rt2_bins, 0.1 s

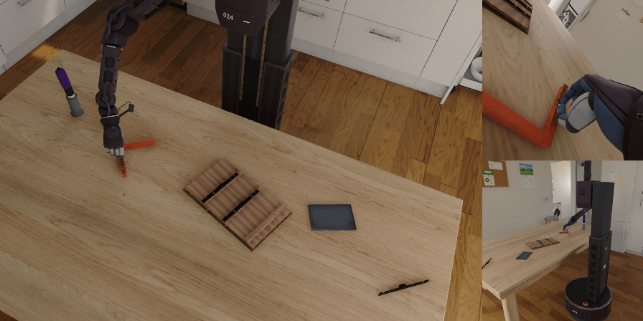R 492 -254 26, 12 10 -99, 75 64 16, 0, tips 15 35 90, 16 45 91, 6 38 53, -8 36 48, -18 35 43. Base. Camera 1193 451 1208, -58 -22 -79, -41 91 6

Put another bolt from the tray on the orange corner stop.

0 128 128 127 128 128 128 255 128 128 128 128 128 128 128 128 128 128 128 128 128 128 128 128 128 128
